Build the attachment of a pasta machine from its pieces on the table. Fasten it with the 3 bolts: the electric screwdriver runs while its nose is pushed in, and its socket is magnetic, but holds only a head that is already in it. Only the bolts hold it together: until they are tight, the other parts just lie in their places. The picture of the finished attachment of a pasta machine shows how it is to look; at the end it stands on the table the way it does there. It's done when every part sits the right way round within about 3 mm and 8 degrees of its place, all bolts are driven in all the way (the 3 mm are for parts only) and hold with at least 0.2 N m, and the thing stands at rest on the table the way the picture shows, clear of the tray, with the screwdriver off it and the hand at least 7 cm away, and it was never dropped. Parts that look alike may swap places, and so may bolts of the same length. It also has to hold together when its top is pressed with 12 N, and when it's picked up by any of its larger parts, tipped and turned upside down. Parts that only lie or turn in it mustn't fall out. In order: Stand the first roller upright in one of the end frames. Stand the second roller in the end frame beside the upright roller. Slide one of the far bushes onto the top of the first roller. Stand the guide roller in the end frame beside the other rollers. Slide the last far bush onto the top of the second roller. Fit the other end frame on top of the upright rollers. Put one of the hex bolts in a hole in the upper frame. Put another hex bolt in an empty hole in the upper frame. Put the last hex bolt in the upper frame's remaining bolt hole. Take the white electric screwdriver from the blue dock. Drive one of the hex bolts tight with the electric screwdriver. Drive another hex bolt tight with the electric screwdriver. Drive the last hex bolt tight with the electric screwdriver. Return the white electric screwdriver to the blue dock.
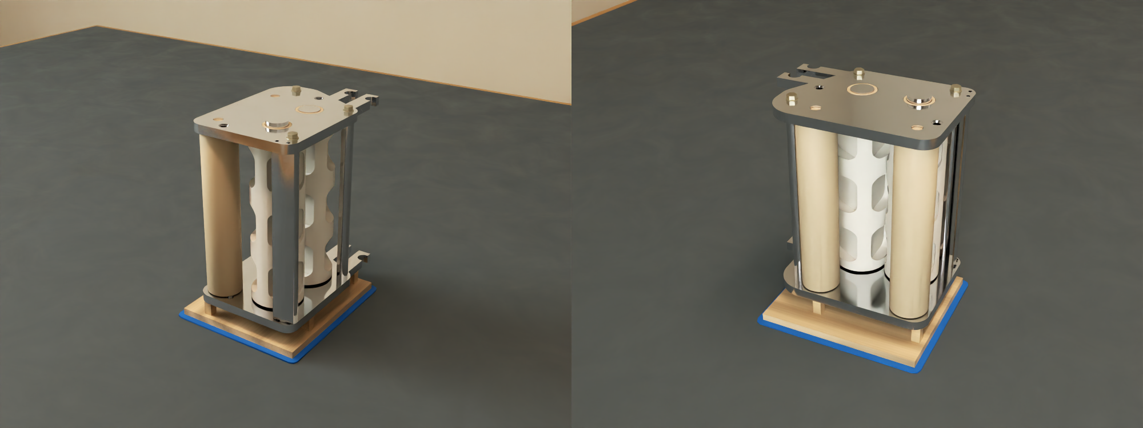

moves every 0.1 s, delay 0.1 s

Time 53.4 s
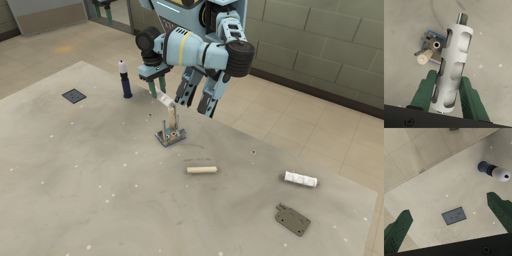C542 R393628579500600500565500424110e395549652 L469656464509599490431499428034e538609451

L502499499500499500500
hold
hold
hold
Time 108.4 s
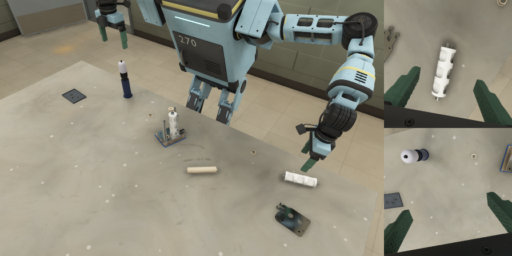C542 R419628515500600500582500443110e403549587 L600686408480598506530500595077e636594467

L499505500498500492500
L498507500497500489496
L498509500495500486500
L498510500495500484496
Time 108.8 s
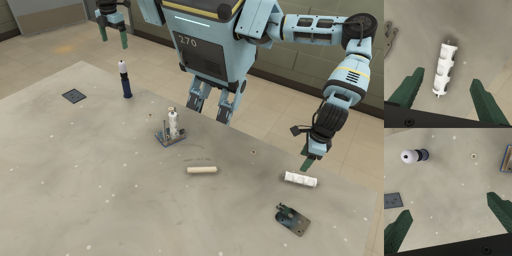C542 R419628515500600500582500443110e403549587 L600688408491600503530500595068e636594465

L498511500495500483500
L497510500494500483496
L498510500494500483500
L498509500495500483496
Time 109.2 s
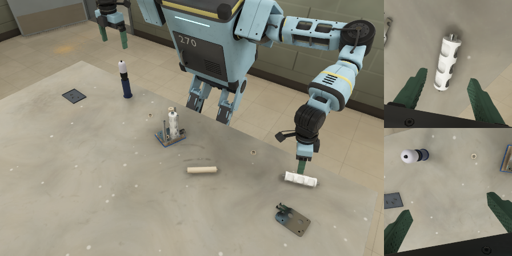C542 R419628515500600500582500443110e403549587 L599693409518598494530500595060e633601460

L498509500495500483500
L498509500494500483496
L497509500494500483500
L497508501495500483500
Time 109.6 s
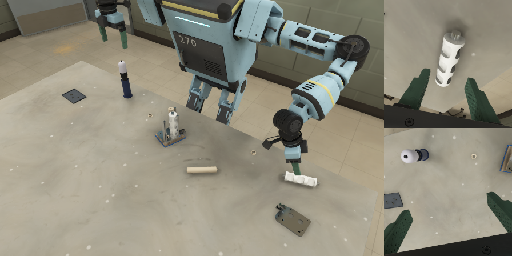C542 R419628515500600500582500443110e403549587 L598697409539591488530500595052e630609455

L498509500495500483500
L499510500495500485500
L500511500496500488500
L502511500497500491503
